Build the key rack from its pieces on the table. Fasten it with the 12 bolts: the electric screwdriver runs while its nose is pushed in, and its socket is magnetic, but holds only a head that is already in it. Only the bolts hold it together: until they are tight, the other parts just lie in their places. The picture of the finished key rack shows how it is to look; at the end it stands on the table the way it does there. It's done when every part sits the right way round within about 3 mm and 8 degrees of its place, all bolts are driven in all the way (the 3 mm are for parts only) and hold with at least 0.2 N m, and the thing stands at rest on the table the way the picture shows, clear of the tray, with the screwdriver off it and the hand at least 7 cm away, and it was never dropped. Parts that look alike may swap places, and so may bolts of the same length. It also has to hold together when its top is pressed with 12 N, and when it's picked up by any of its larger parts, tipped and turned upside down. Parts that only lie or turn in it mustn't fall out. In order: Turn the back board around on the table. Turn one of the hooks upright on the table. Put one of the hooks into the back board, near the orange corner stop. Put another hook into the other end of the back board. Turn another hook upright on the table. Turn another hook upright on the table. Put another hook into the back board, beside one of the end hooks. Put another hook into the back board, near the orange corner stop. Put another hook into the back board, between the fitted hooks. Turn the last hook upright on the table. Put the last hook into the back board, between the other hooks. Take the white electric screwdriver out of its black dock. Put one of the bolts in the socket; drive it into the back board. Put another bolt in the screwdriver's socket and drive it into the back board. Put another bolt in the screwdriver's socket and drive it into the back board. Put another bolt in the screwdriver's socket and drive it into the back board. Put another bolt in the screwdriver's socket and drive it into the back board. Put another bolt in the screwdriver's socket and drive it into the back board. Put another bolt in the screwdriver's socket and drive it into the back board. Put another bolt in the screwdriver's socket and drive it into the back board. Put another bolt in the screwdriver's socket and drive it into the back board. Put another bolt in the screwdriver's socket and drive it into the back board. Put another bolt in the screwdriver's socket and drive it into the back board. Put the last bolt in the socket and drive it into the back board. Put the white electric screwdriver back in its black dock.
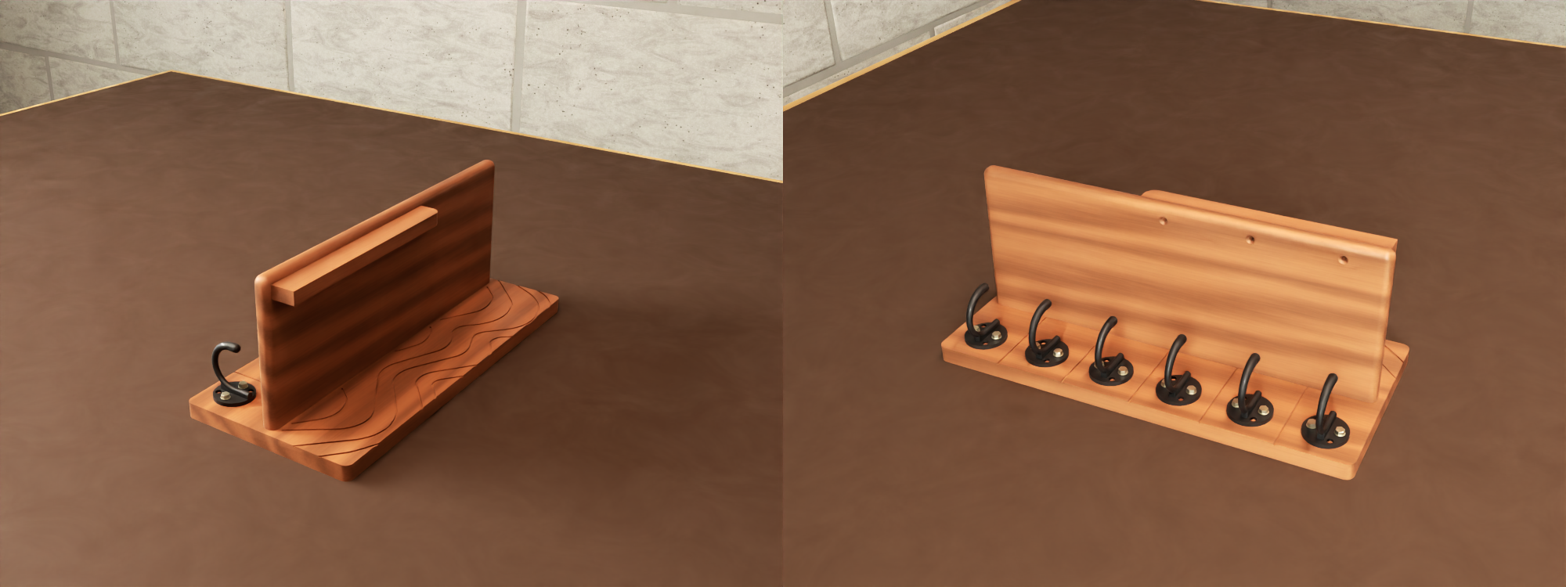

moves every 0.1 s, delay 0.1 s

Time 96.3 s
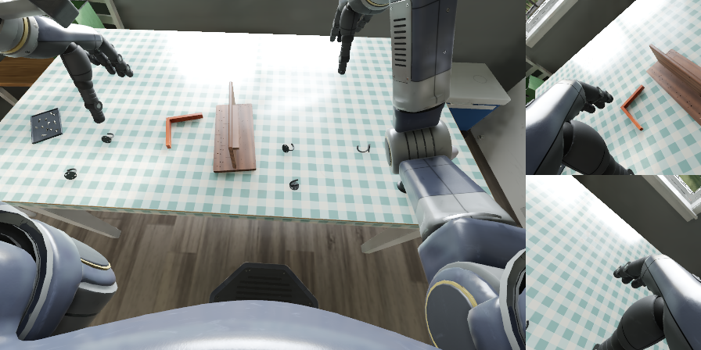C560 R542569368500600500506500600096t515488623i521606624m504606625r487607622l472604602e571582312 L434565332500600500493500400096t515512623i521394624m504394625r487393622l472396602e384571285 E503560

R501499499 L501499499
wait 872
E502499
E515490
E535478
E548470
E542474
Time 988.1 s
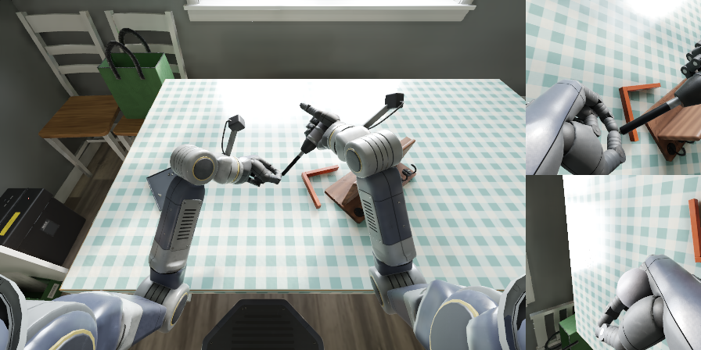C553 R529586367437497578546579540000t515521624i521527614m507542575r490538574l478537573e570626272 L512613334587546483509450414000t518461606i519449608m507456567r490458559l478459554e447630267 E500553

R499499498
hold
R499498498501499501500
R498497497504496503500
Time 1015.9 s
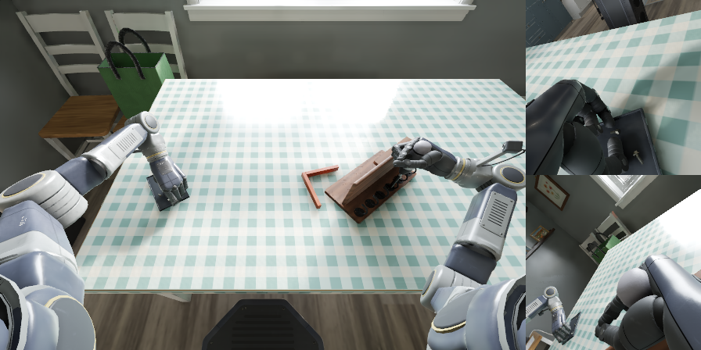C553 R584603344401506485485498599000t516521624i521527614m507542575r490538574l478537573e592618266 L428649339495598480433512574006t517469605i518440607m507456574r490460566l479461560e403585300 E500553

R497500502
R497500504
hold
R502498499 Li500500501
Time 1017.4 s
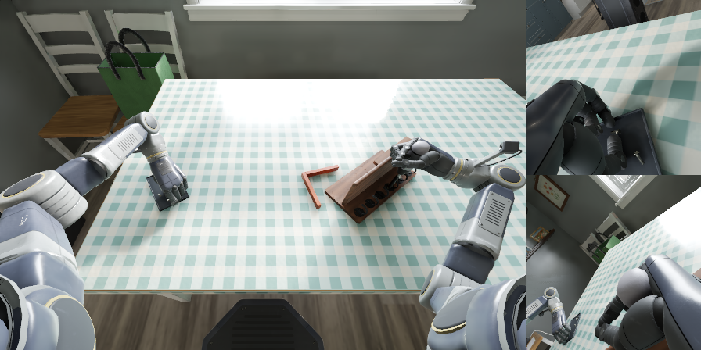C553 R583604345401505485485498599000t516521624i521527614m507542575r490538574l478537573e591618266 L428649339495598480433512574003t517466605i518440607m507456574r490460566l479461560e403585300 E500553

hold
Lt500500502
Li499500501
hold
Lt500501502
R500500499 Lt500501503
R500501499 Li499499501
R500503499
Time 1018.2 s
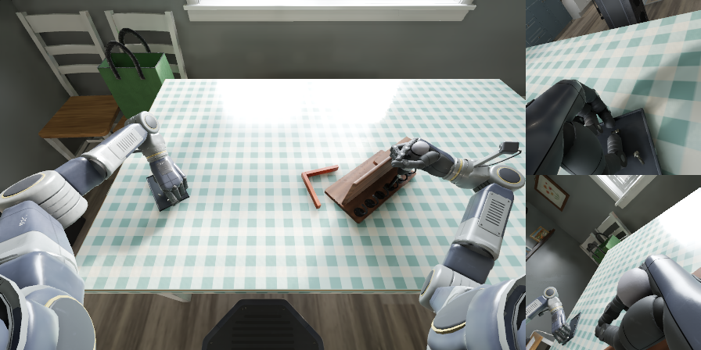C553 R583604345401505485485498599000t516521624i521527614m507542575r490538574l478537573e591618266 L428649339495598480433512574002t518465606i518440608m507456574r490460566l479461560e403585300 E500553

R500504499 Lt500502502
R499505499
R499505500 Lt500503502
hold
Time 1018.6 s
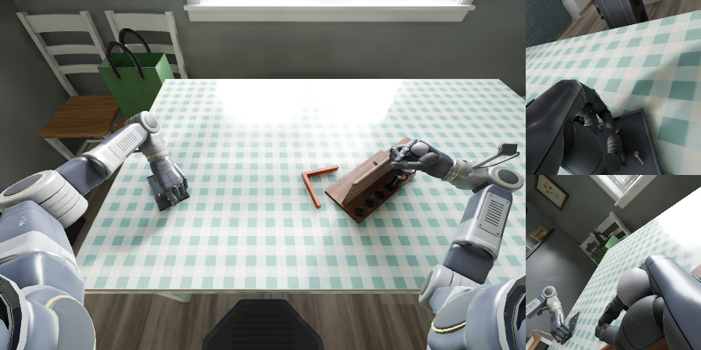C553 R583605345401506485485498599000t516521624i521527614m507542575r490538574l478537573e592619266 L429649339495598480433512574002t517465606i518440608m507456574r490460566l479461560e403585300 E500553

R500504500
hold
Li500499500
R501503499 Lt501504502
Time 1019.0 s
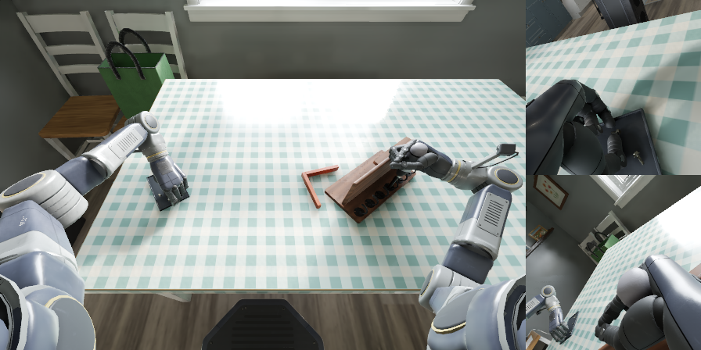C553 R583606345401506485485498599000t516521624i521527614m507542575r490538574l478537573e592619267 L429649339495598480433512574002t517465606i518440608m507456574r490460566l479461560e404585300 E500553

hold
hold
R500503500
R500504500 Lt500504503
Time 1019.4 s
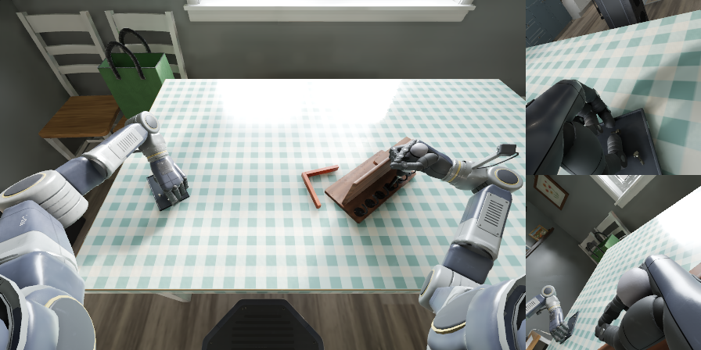C553 R583606345401506485485498599000t516521624i521527614m507542575r490538574l478537573e592619266 L429649339495598480433512574003t518466606i518440608m507456574r490460566l479461560e403585300 E500553

hold
hold
L499503499
hold
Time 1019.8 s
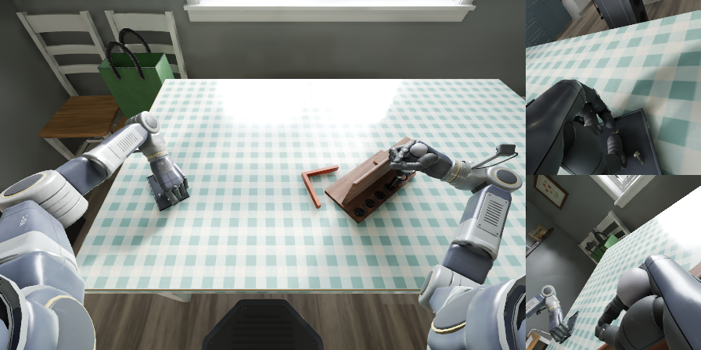C553 R583606345401506485485498599000t516521624i521527614m507542575r490538574l478537573e592619267 L429649339495598480433512574003t517466606i518440608m507456574r490460566l479461560e403585300 E500553

Li499499500
R500504500i503486487
Lt500505503
hold
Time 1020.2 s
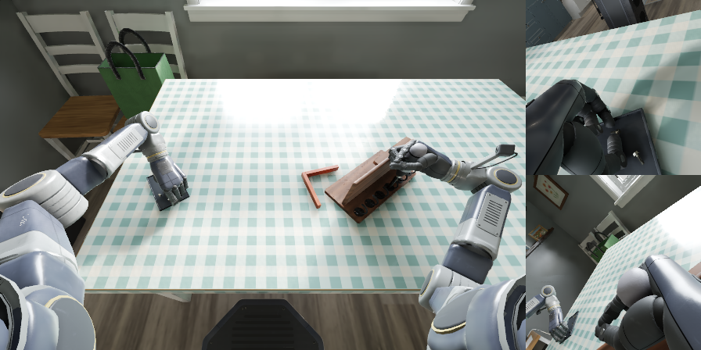C553 R583606345401506485485498599000t516521624i521527614m507542575r490538574l478537573e591619267 L429649339495598480433512574003t517465606i518440608m507456574r490460566l479461560e404585300 E500553

Li499499501
R500504500 L500500499
Lt501505503e501498501
hold
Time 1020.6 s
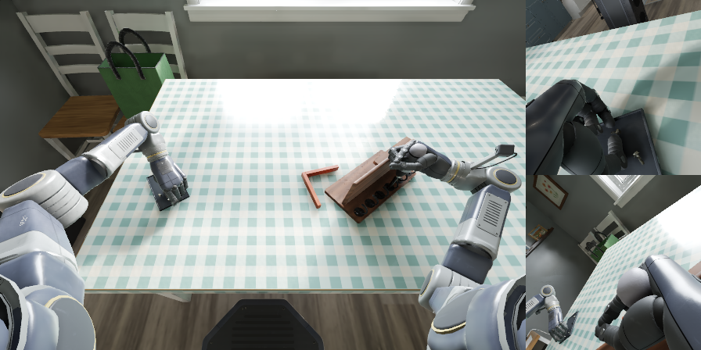C553 R583606345401507485485498599000t516521624i521527614m507542575r490538574l478537573e591619267 L429649339495598480433512574004t517467607i518439608m507456574r490460566l479461560e404585300 E500553

Lt501504501
Li500501499
Lt500503500
R501503500 Lt499502500
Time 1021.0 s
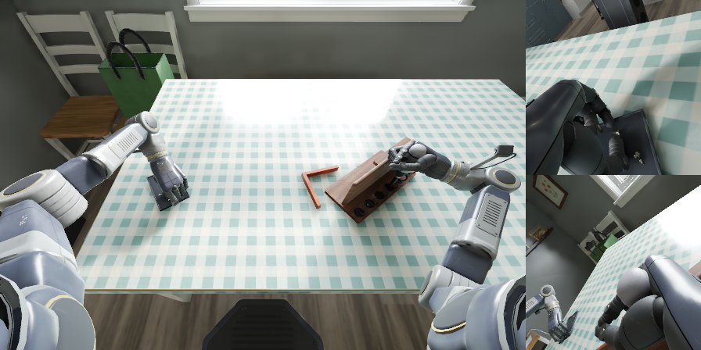C553 R583607345401507485485498599000t516521624i521527614m507542575r490538574l478537573e591619266 L429649339495598480433512574006t518468606i518439608m507456574r490460566l479461560e404584300 E500553

L499504499t499501500
hold
L500500499t500501500
R500503500500500501500m500500496
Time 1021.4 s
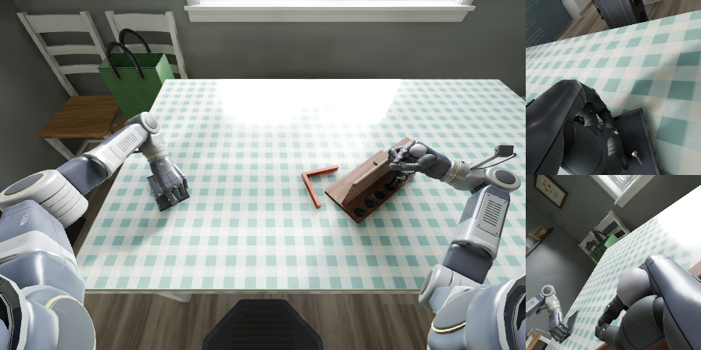C553 R583607345401506485485498599000t516521624i521527614m507541575r490538574l478536573e592619267 L428649339495598480433512574005t518468605i518440607m507456574r490460566l479461560e404585300 E500553

hold
R501503499
hold
hold
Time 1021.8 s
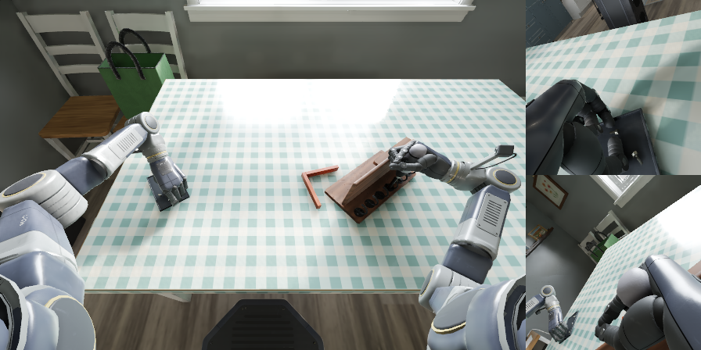C553 R583607345401506485485498599000t516521624i521527614m507541575r490538574l478537573e592619266 L428649339495598480433512574005t518468605i518440607m507456574r490460566l479461560e404585300 E500553

L501500500
hold
Lt499501500i500500501
Rt508527492
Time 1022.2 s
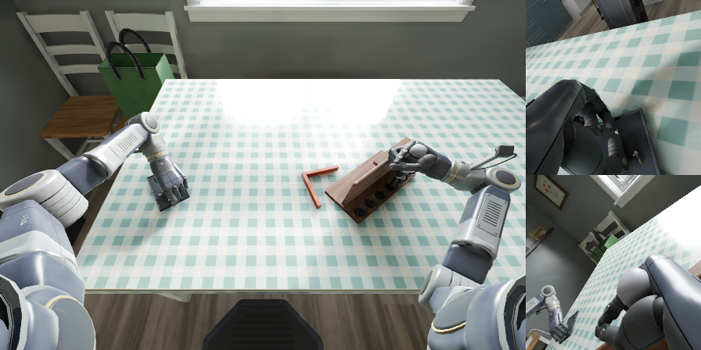C553 R583607345401506485485498599000t516521624i521527614m507541575r490538574l478537573e592619266 L429649339495598480433512574005t518468605i518440607m507456574r490460566l479461560e404585300 E500553

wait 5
Lt500500501
Lt500499500
Lt500500501
hold
Lt501500500
hold
Lt500499500
Lt500498500i499499500
hold
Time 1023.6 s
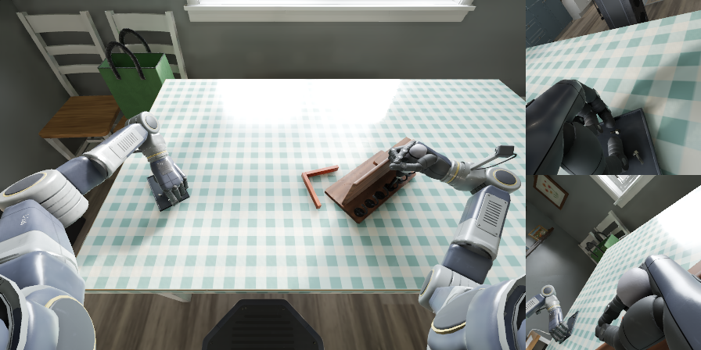C553 R583607345401506485485498599000t515521624i521527614m507541575r490538574l478537573e592619266 L429649339495598480433512574005t518468605i518440608m507456574r490460566l479461560e404585300 E500553

Lt500499501
hold
hold
hold
Rt509527492 Lt500500501
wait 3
Lt500500502
Li500501500
hold
L500504498
hold
Lt500501501
hold
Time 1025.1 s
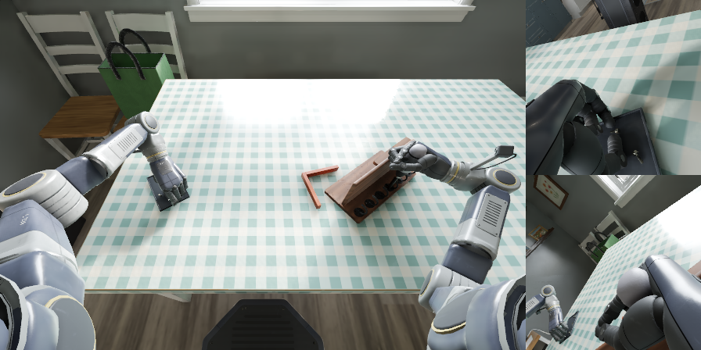C553 R583607345401506485485498599000t516521624i521527614m507541575r490538574l478537573e592619267 L428649339495598480433511574002t517465606i518440608m507456574r490460566l479461560e404585300 E500553

Lt500502502
L501500499
hold
L501504499t500502502
hold
Lt499503502
L500501498
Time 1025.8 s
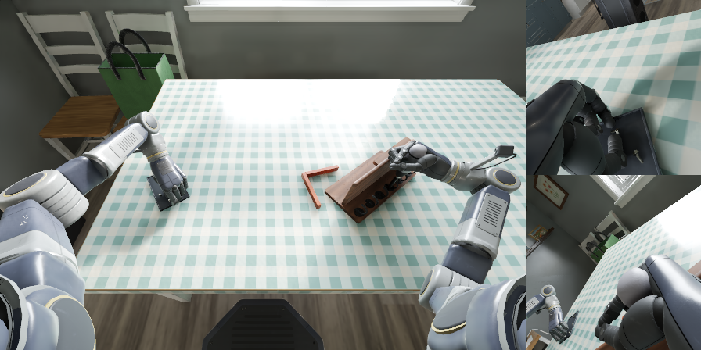C553 R583607345401506485485498599000t516521624i521527614m507541575r490538574l478537573e591619267 L428649340495598480433511574002t518465606i518440608m507456574r490460566l479461560e404585301 E500553

hold
R500503500 L500503499t500503502
R500502500
R499499499500498501500 L501503499
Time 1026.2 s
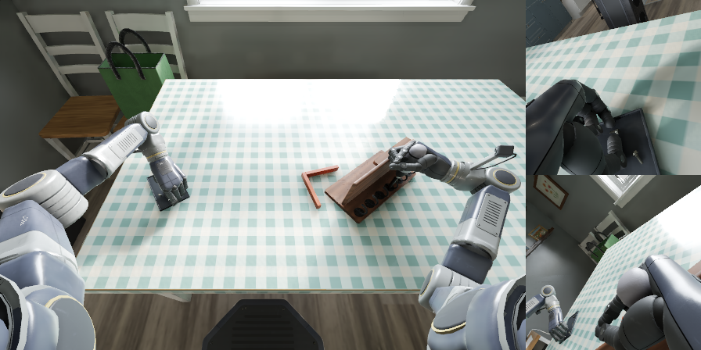C553 R583607345401506485485498599000t516521624i521527614m507541575r490538574l478537573e591619267 L428649339495598480433512574002t517466606i518440608m507456574r490460566l479461560e404585300 E500553

R499497498500497501500 L501499499
R500497497500496501500 L501496499t500504503
R500497497500496500500 L500496499t499503502
R500496498 L500494499t500501500
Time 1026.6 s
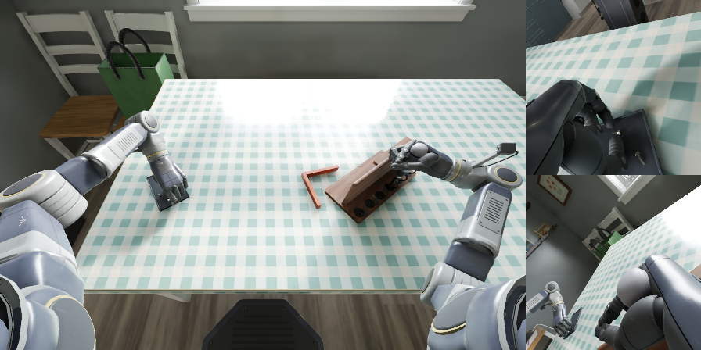C553 R583606344402506481481498598000t516521624i521527614m507541575r490538574l478537573e592618267 L429648339495598480433512574005t518469608i518440608m507456574r490460566l479461560e403585300 E500553

R499495499 L500490498t500498499
R499494499 L499488498t500497498e497492501
R499495499 L499490498
hold
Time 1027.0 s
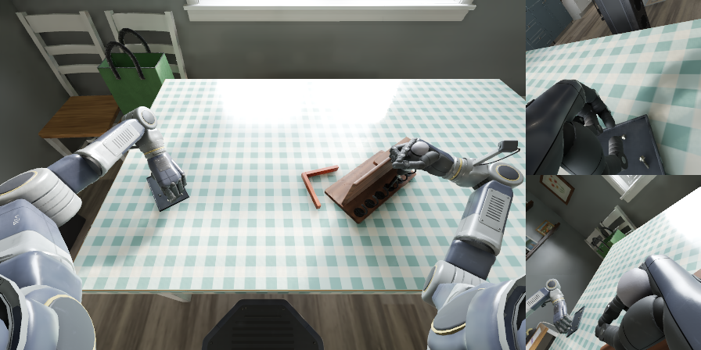C553 R583604344402505480480498598000t516521624i521527614m507541575r490538574l478537573e593617268 L428644339495598480433512574004t517467607i518440608m507456574r490460566l479461560e402583299 E500553

hold
hold
R499499499
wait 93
Ri503486488
hold
hold
Ri503485487
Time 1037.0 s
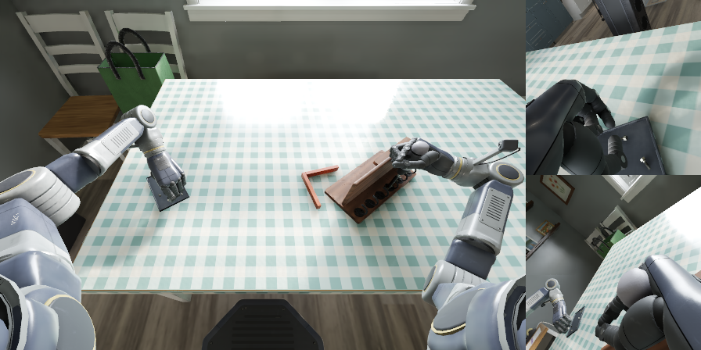C553 R583604344402505480480498598000t516522624i521527614m507541575r490538574l478537573e593617268 L429644339495598479433512574003t517466606i518440608m507456574r490460566l479461560e401582299 E500553

Lt500503500i500497500
hold
Rt508525493
hold
Ri504484486
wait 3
L500498499
L500493499
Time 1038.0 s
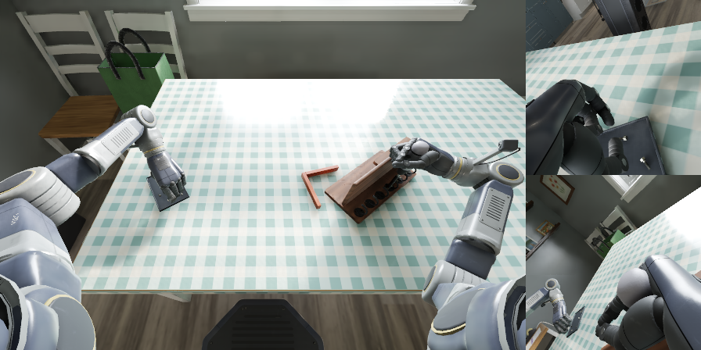C553 R583604344402505480480498598000t515522624i521528615m507541575r490538574l478537573e593617268 L429644339495598479433512574007t517469606i518437608m507456574r490460566l479461560e401582299 E500553

L500487500500499500500t500497500i500503500e497492501
Rt509525493e503499499 L503482502500493499500t500498499i500503499r500500499l500500499
L508481506500485500500t500497499i500503499m500500497r500500497l500500497
L512489510500477500500t500497499i500503499l501500497
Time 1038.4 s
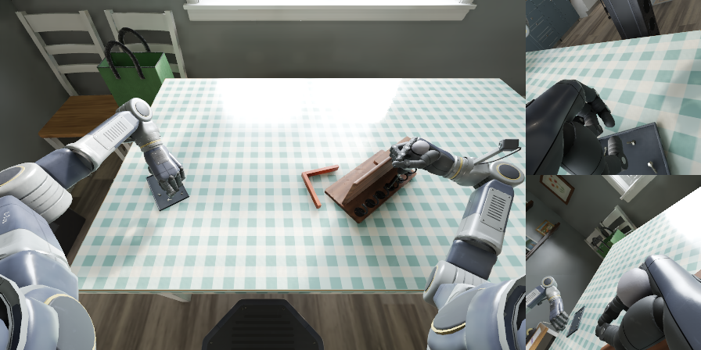C553 R583604344402505480480498598000t515522624i521528615m507541575r490538574l478537573e593617267 L430638340497598479428512568004t517467606i518440608m507456574r490460565l479461559e400579299 E500553

L515502512500473500500m500500497r500500497
L513516510500476499500m500500497r500500497l500500498e498512493
L508524507501483499500t500501501i500498501m499501503r500500502l500500502
L503524503501491500500t500502501r500500502l500500502
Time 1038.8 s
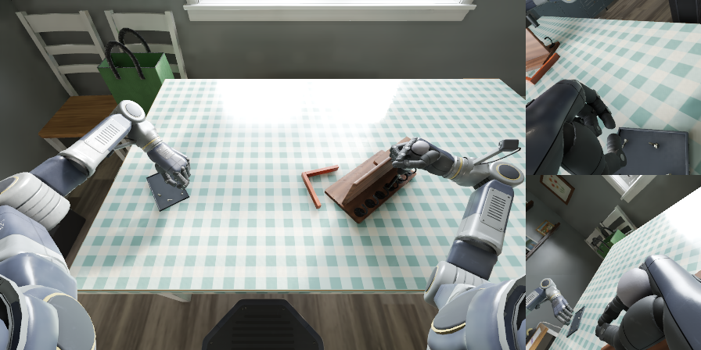C553 R583604344402505480480498598000t515522624i521528614m507541575r490538574l478537573e593617267 L436641345504598479409512539000t517464605i518442607m507456570r491460562l479461556e398582296 E500553

L500518500
L499509499m500499502r500500502l500500502
L499503499
hold
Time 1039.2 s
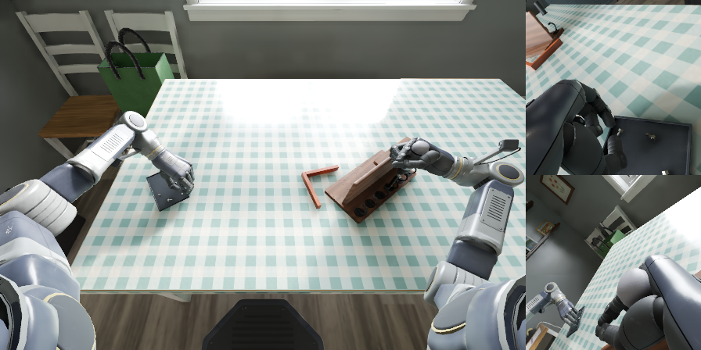C553 R583604344402505480480498598000t515522624i521527614m507541575r490538574l478537573e593617267 L436647345505598480407512535003t517466606i518440608m506457574r491460564l479461559e399586295 E500553

hold
hold
hold
hold
hold
hold
hold
hold
hold
hold
Rt509526493
hold
hold
hold
hold
hold
hold
hold
hold
hold
hold
hold
hold
hold
hold
hold
hold
hold
hold
hold
hold
hold
hold
hold
hold
hold
hold
hold
hold
hold
hold
hold
hold
Rt510527492
Ri503486487
hold
Rt509527492
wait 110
L500494499
L500487499500499500500
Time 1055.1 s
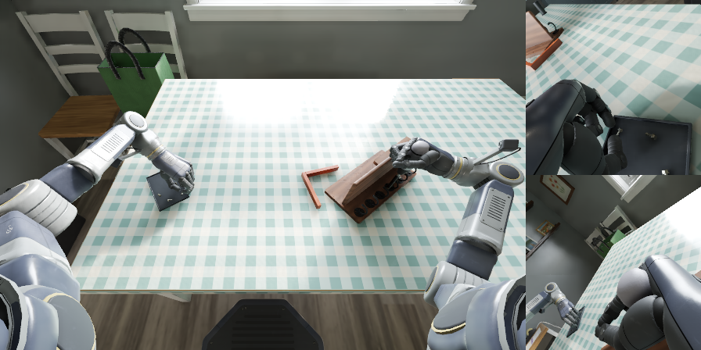C553 R583604344402505480480498598000t516521624i521527614m507541575r490538574l478537573e593617267 L436647346505598480407512535003t517466606i518440608m506456575r491460566l479461560e399586295 E500553

L497483499500491500500
L492484498500480501500t500502500i499499500e479499478
L489487497500471501500t500503500i499497500
L488489497500467501500
